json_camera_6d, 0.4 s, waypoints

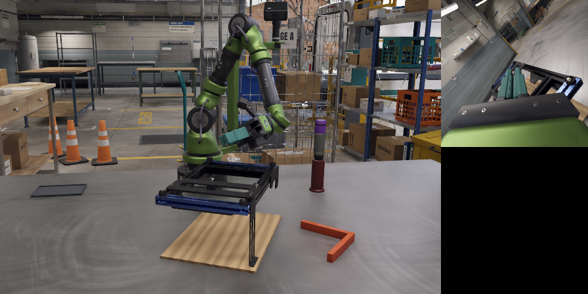R 16 -19 1059, -68 24 -69, -60 36 72, 6. Camera 431, 0 -97 -22
{"arm": {"position": [0.016, -0.019, 1.059], "rotation": [-0.422, -0.901, 0.101, -0.598, 0.360, 0.716], "gripper": 0.006}}

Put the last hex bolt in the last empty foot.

{"arm": {"position": [0.107, -0.012, 1.059], "rotation": [-0.193, -0.976, -0.104, -0.876, 0.124, 0.466], "gripper": 0.000}}
